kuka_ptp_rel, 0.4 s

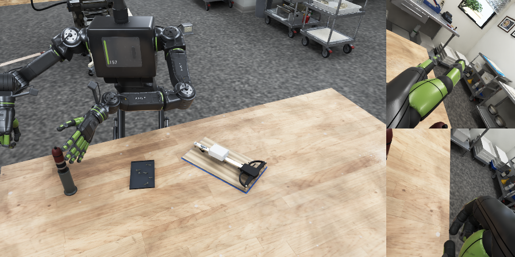R joints 47 52 -27 101 51 -86 25, 543 -341 171, 0 0 -100, 100 0 0, 2, tips 17 35 106, 18 59 108, 7 43 74, -10 40 66, -21 39 59. L joints 67 12 -73 88 4 -43 144, 612 -146 256, 33 -92 -23, -94 -34 -2, 47, tips 68 -87 86, 34 -144 96, 5 -155 101, -22 -144 98, -49 -122 84. Torso joints 360. Base. Camera 1395 269 907, -78 3 -62, 3 100 1

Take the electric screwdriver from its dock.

R: GRIP(1.8)
L: PTP_REL {A1 -12.33, A2 -1.14, A3 8.66, A4 -11.83, A5 -13.27, A6 27.97, A7 4.86}
L: GRIP(34.1)
L: SET_index({index_x -1.0, index_y 6.4, index_z 5.3})
L: SET_middle({middle_x 0.0, middle_y 6.6, middle_z 5.6})
L: SET_ring({ring_x 1.0, ring_y 6.5, ring_z 5.7})
L: SET_little({little_x 1.6, little_y 5.9, little_z 4.6})
